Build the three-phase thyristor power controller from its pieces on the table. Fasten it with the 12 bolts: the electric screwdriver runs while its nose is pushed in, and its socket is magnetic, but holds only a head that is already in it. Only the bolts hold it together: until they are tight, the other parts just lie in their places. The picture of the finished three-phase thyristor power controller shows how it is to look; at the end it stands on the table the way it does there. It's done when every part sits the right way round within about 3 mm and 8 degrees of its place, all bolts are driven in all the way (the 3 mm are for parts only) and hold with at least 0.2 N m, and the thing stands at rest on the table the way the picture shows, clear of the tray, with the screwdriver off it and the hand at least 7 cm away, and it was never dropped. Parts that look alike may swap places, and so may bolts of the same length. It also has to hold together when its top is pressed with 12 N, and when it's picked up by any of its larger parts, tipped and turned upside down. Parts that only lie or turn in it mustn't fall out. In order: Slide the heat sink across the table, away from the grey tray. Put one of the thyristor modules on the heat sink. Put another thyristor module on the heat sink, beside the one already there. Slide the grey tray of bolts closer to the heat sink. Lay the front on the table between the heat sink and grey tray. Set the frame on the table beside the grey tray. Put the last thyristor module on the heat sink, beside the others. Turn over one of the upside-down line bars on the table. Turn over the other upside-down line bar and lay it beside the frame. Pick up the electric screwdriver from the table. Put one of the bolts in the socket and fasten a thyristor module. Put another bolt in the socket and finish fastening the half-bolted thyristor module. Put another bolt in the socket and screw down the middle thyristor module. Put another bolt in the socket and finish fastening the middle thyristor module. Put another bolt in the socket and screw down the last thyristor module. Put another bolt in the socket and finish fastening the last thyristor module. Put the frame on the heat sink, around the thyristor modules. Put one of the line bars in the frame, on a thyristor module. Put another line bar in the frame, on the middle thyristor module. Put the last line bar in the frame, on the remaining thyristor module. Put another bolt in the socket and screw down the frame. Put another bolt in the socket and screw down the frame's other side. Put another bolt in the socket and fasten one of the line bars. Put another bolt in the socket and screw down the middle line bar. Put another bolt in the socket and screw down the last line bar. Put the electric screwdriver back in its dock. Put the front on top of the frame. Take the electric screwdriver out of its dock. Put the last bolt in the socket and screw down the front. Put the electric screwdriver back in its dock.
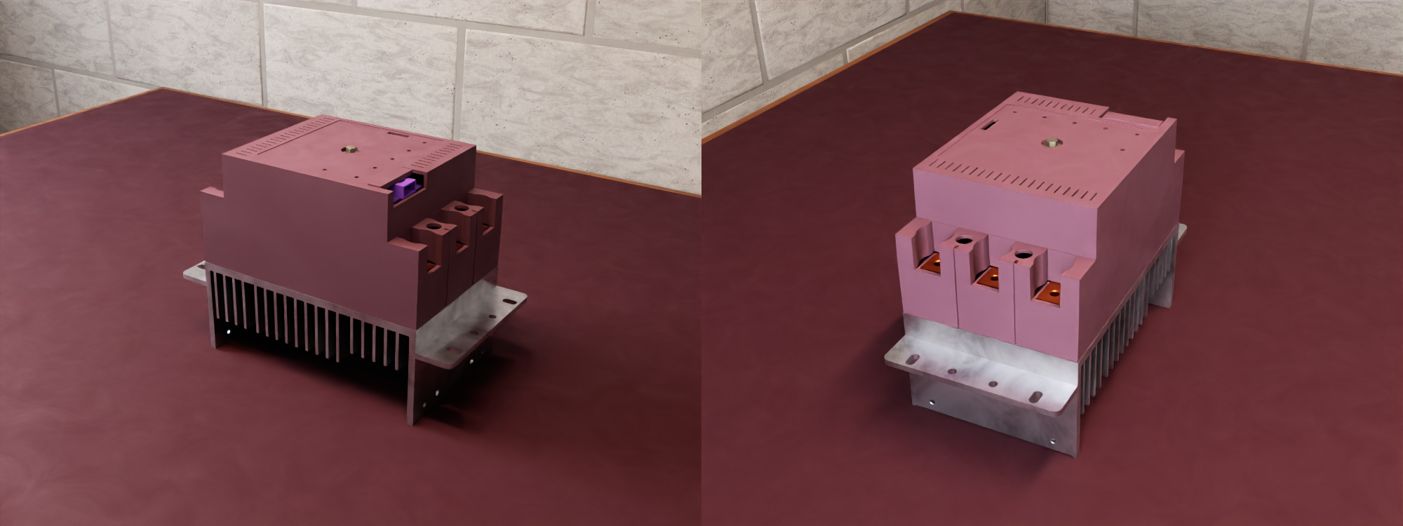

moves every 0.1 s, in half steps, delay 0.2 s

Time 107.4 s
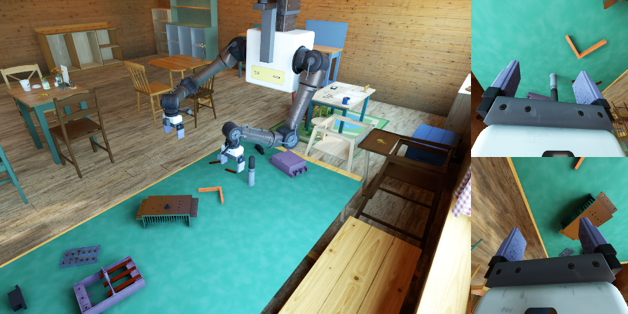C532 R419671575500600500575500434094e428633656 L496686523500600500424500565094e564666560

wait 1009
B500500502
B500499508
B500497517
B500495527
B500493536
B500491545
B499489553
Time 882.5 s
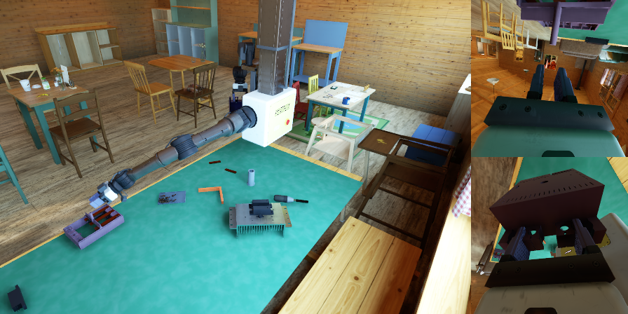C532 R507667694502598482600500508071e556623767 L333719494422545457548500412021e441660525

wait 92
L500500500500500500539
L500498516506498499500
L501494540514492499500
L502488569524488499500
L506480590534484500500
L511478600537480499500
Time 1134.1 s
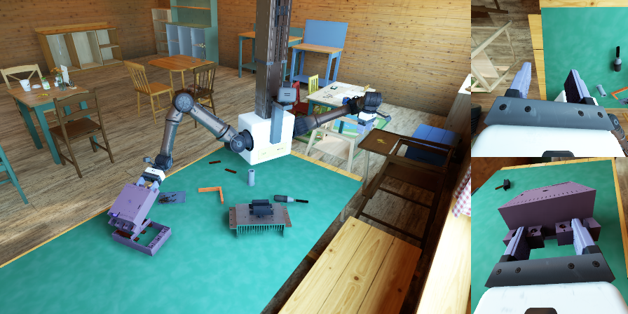C532 R388714516464533413408501539072e432631593 L675672591500600500421500438060e690663662

R491482492509500495500e457552586
R492482494508498496500e482524534
R492482488510500498500e499500502
R493482484510502498500
R491478480514502496500
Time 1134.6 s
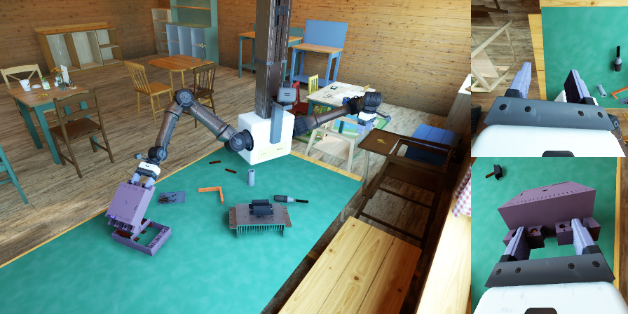C532 R386706511466549420408500539072e428635609 L675672591500600500421500438060e690663662

R486466470522500492500
R482458456530500489500e542460412
R481456445533500488500
R482462441532500490500
R478466442533502488500
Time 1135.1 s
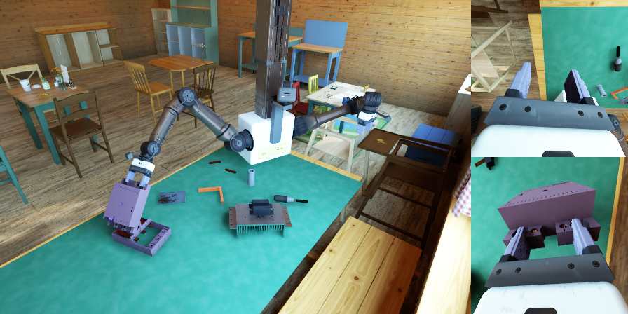C532 R383699504471567432408500539072e434628596 L675672591500600501421500438060e690663662

R476470444533502488500
R475470446530500489500
R479464454525500492500
R484450469517500496500
R493438481507502498500
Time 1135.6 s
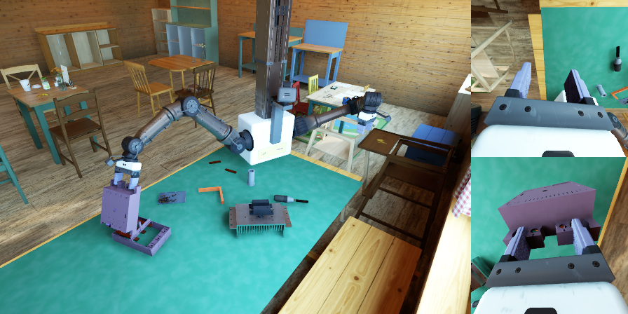C532 R377690489481588456408499539072e439630568 L675672591500600500421500438060e690663662

R501436483
R521448478502502501500
R551468470504502498500
R573484462505504497500
R583492460505504497500
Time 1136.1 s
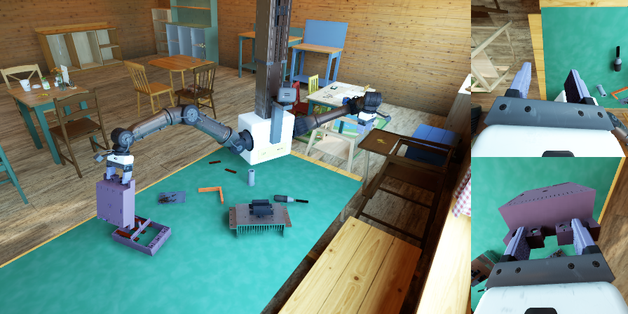C532 R376677484483592465408498539071e441634558 L675672591500600500421500438060e690663662

R584494461504504498500
R584496461505504497500
R584496461505504497500e531490484
R581498458505504497500e513498490
R581502456505504497500e505504488
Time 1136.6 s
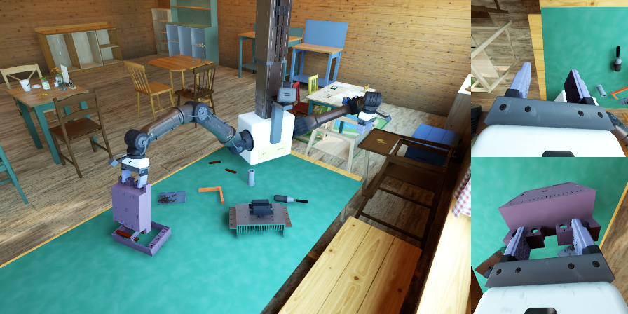C532 R396674474484594470410498543071e454629552 L675672591500600500421500438060e690663662

R578514453505504497500e501512480
R578524453505504497500e498520475
R576526452505504497500e496524471
R576524452505504497500e498528465
R578524453505504497500e501532462
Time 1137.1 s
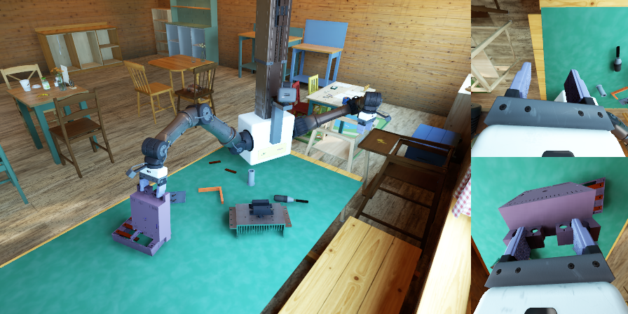C532 R420677461486597478411498546071e456631547 L675672591500600500421500438060e690663662

R569530461504502495500
R546540473503502497500e503520474
R524550486
R509558495
R501556498
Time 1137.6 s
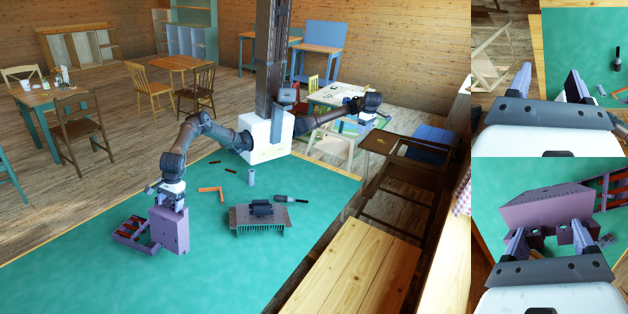C532 R438686451488598484413498549071e457638539 L675671591500600500421500438060e690663662

R498546499
R500528500
hold
hold
hold
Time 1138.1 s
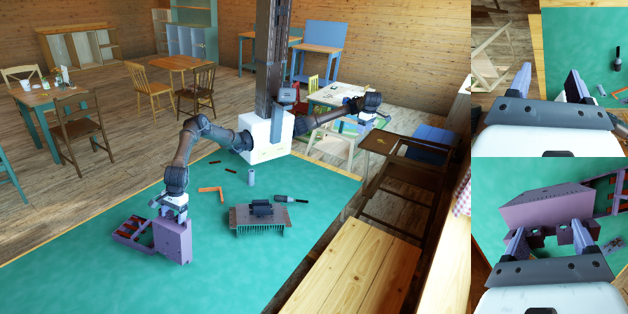C532 R439698450488598484413498549071e455640537 L675672591500600500421500438060e690663662

hold
R498498499500500500500
hold
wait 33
R502502501497500500500
R505522509492500504500
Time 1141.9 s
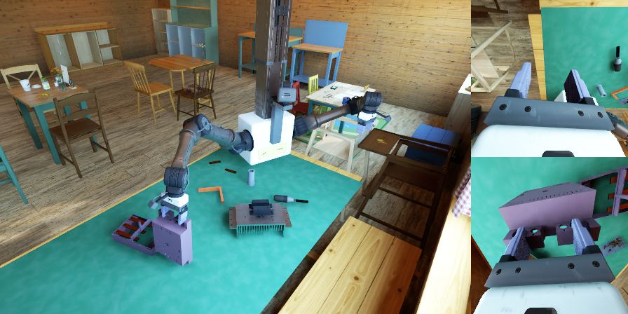C532 R439699450489598484413498549071e455641537 L675672591500600500421500438060e690663662

R507538516488502505500e485484524
R509532518500502497500
R508514512512502489500e481522495
R503506505513502490500
R502504504507500495500
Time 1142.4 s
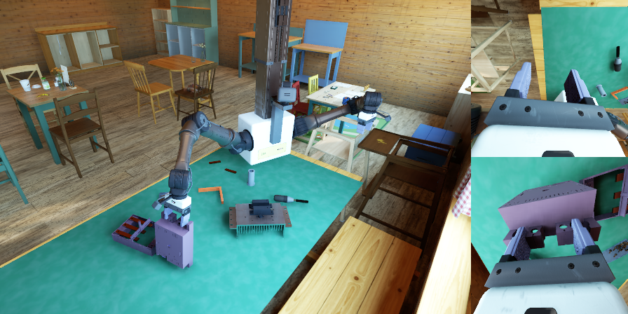C532 R440705453488597481413499550071e453639540 L675672591500600500421500438060e690663662

hold
hold
hold
R500504500501500498507
hold
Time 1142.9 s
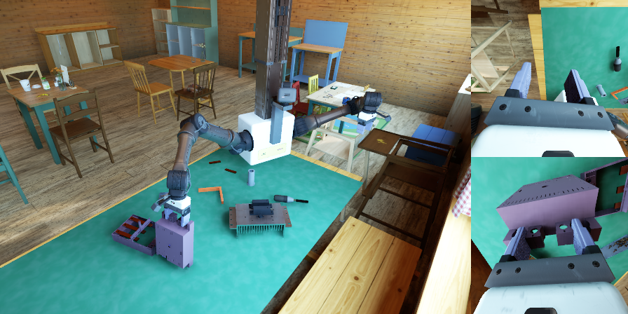C532 R441705453491598485414500550071e452641540 L675672591500600500421500438060e690663662

hold
hold
hold
R498508499
R498512499
R497516500
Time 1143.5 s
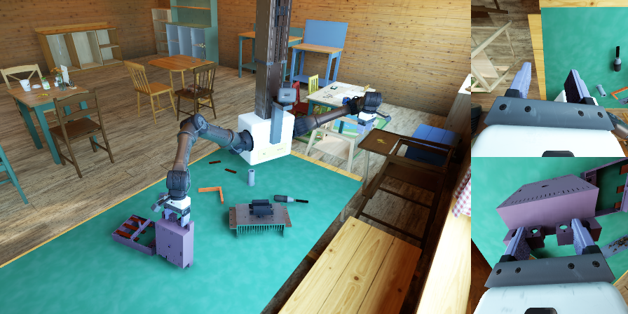C532 R441705453491599485414500550071e451641539 L675672590500600500421500438060e690663662

R499518502
R499520502
R498526499
R498530499
R499530502
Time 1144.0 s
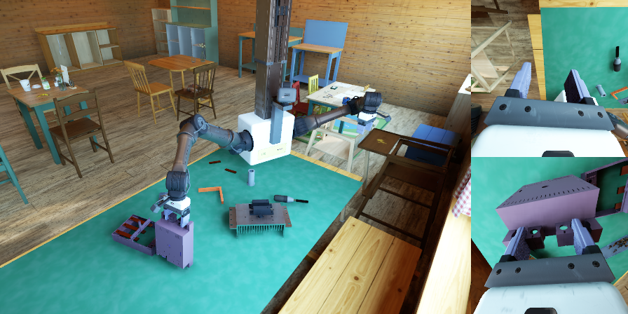C532 R440705453492599485414500550071e451642539 L675672590500600500421500438060e690663662

R500520503
hold
hold
hold
R503520505503500500490
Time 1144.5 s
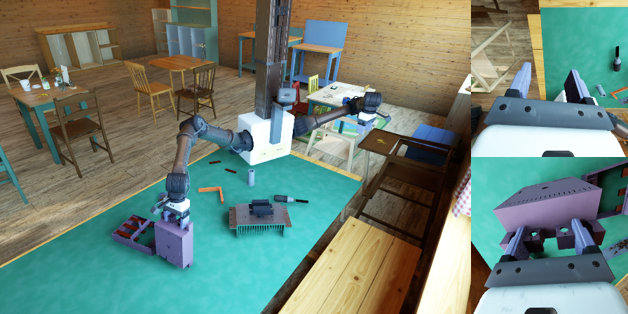C532 R440707452491598485414500550072e451643539 L675672590500600500421500438060e690663662

hold
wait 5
R503516505
R503514505
R503512505
hold
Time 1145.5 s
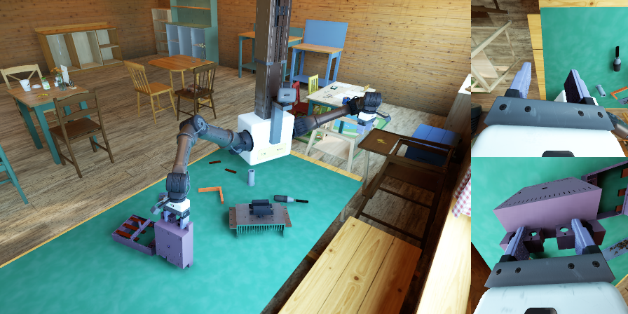C532 R440707452491598484414500550071e451643539 L675672590500600500421500438060e690663662

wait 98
R503510505504500498500
R502496504511504493500
R502482504517506488500
R504470501516502490500
R509466502509494495500
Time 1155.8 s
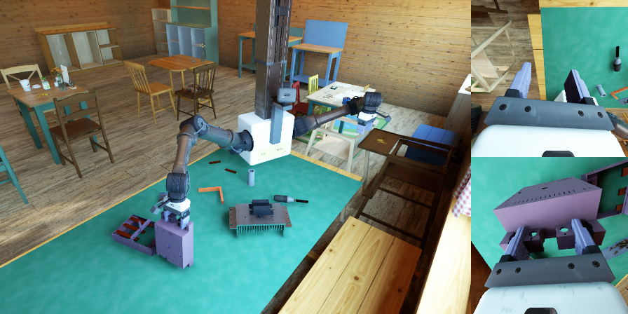C532 R440707453492599487414500551071e451643538 L675672590500600500421500438060e690663662

R515476513504482498500
R524490525498472499500
R527496530496466499500
R530496530494466501500
R530496527494466501500
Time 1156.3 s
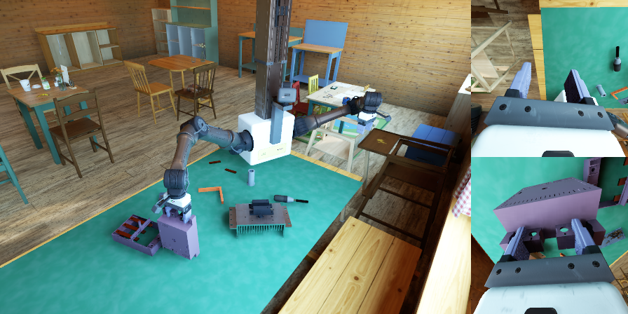C532 R444702456498600495409500542071e451643538 L675671590500600500421500438060e690663662

R531496528494466501500
R531498528494466501500
R528496529494464501500
R528494529494464501500
R528496526493466499500
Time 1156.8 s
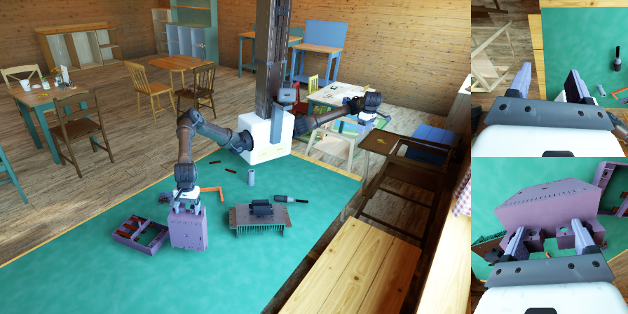C532 R451701464500599490401501512071e446638548 L675671591500600500421500438060e690663662

R528498526496466499500
R528500529496466499500
R527502527494468501500
R525504523494472501500
R517510514497482500500
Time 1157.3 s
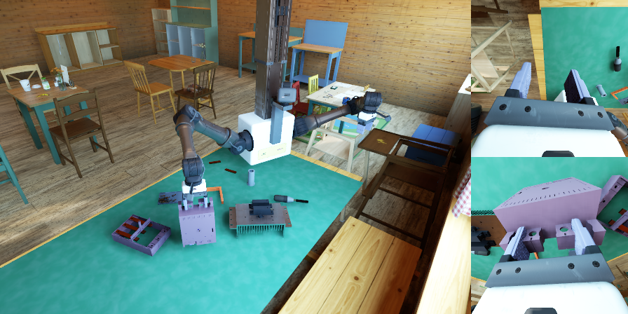C532 R459701471503599486402501480071e441637555 L675672591500600500421500438060e690663662

R509516508498492499500
R502522501
R500522500
R500514500
hold
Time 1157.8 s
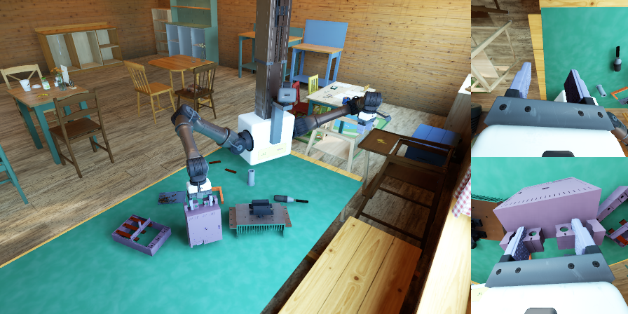C532 R463705475506599484406500466071e438638558 L675672591500600500421500438060e690663662

hold
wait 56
R500498500498498499505
R496500507494498498500
R492502519488500495500
R485502534479500493500e472492555
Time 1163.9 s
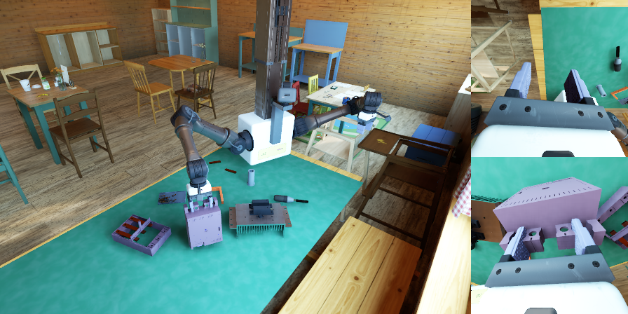C532 R463707475506598483406500465071e437639557 L675672591500600500421500438060e690663662

R483504543478500492500
R482508547481500492500
R480512549485500493500
R480516549488500495500
R480518549493500496500
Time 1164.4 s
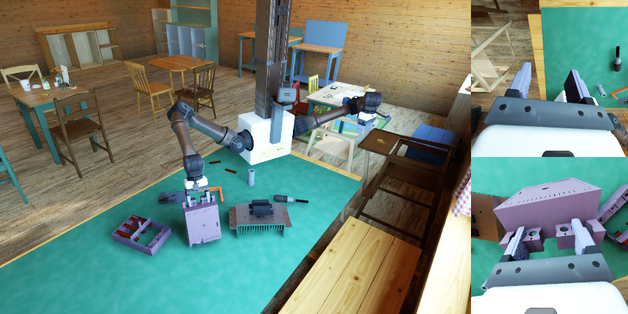C532 R459708483512594468406500466071e430638572 L675672591500600500421500438060e690663662

R480524549498500499500
R482528547498500499500
R483532548
R483536546502500501500
R484540547
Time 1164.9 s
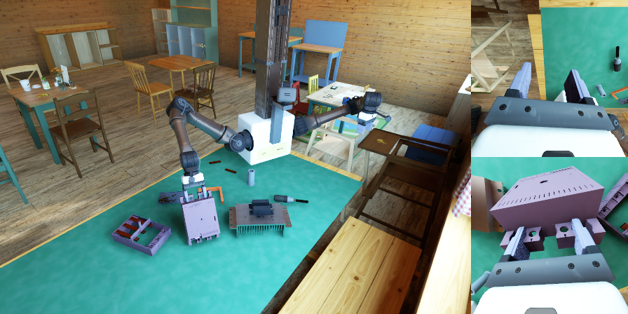C532 R454713496516589458406500465071e426639587 L675672590500600500421500438060e690663662

R486544545506502502500
R487550541
R489550538506500502500
R489556535
R490556534
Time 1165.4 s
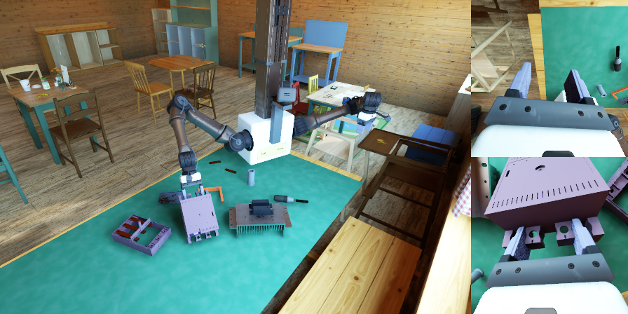C532 R450720507517588456406501465072e424639597 L675672591500600500421500438060e690663662

R491552529
R491554526
R489554522
R491552521509500502500
R493548518
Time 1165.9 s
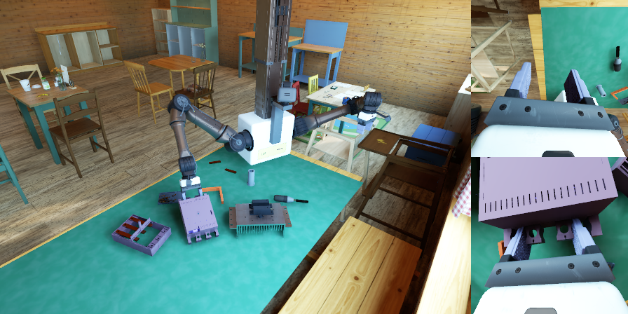C532 R446734517516588456406500465071e425639597 L675672591500600500421500438060e690663662

R493546515507500504500
R494542511507500504500
R495536509507500504500
R496532507506500502500
R498528506507500504500
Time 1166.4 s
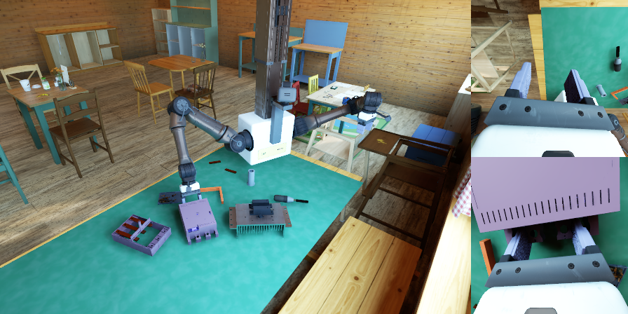C532 R445745521515590460406500465071e426638588 L675672591500600500421500438060e690663662

R497526503509500505500
R499522502507500504500
R499520502506500502500
R497520503506500502500
R499518504
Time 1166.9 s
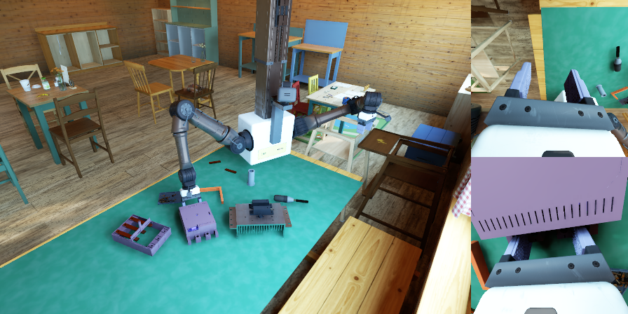C532 R444752522513592464406500465071e433635573 L675672591500600500421500438060e690663662

hold
R499518504
hold
hold
hold
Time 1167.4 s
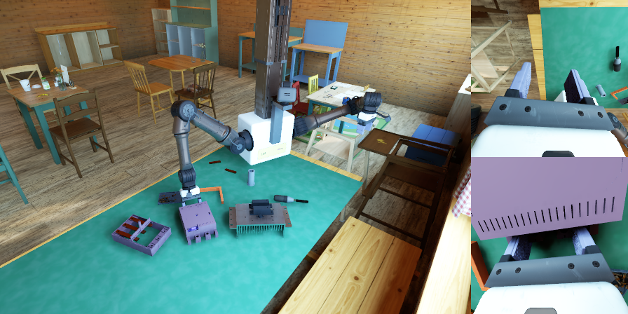C532 R444752523513592464406500465071e436633568 L675672590500600500421500438060e690663662

hold
hold
hold
hold
hold
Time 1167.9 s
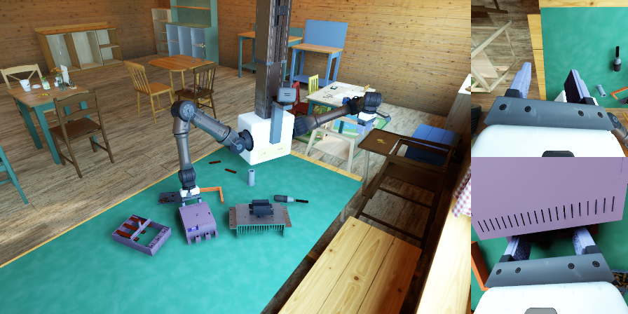C532 R444753523514592464406500465071e436633568 L675672590500600500421500438060e690663662

hold
hold
hold
hold
hold
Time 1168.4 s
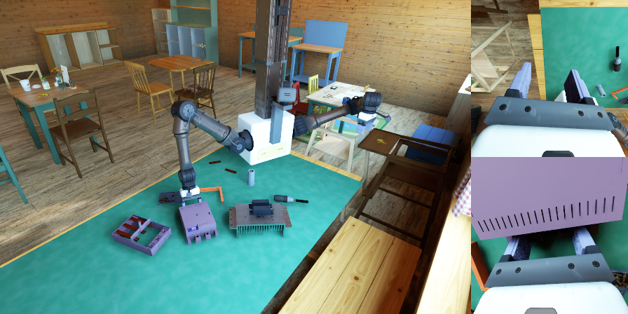C532 R444753523514592464406500466071e436633568 L675672590500600500421500438060e690663662

hold
hold
hold
hold
hold
hold
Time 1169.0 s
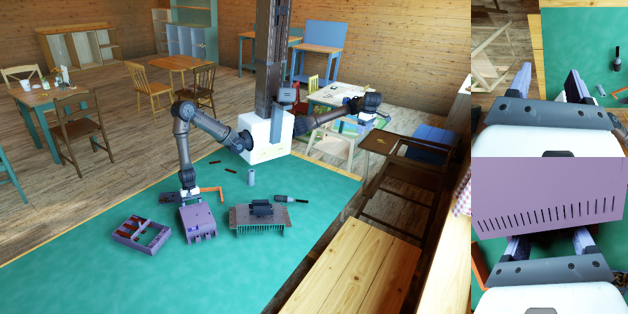C532 R444753523513592464406500466071e436633568 L675672590500600500421500438060e690663662

hold
hold
hold
hold
hold
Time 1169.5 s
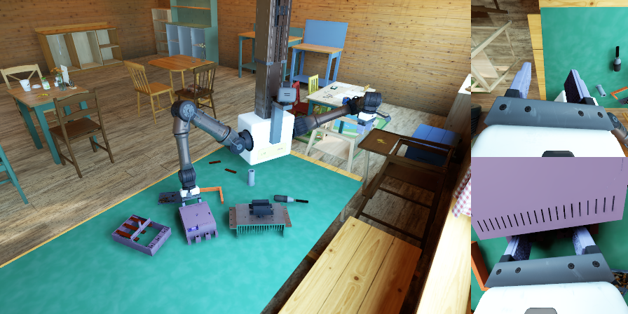C532 R444753523513592464406500466071e436633568 L675672590500600500421500438060e690663662

hold
hold
hold
hold
hold
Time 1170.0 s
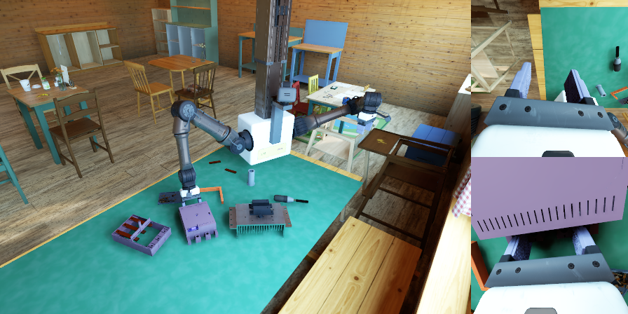C532 R444753523513592464406500466071e436633568 L675672590500600500421500438060e690663662

hold
hold
hold
hold
hold
hold
